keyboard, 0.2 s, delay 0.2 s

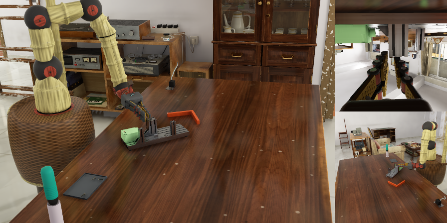R -129 707 1634, 45 15 -88, 89 3 46, 12. Base. Camera 809, -2 39 92, 100 4 0

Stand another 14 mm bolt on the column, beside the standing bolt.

> d10 r11 s16 i5 e1 l6
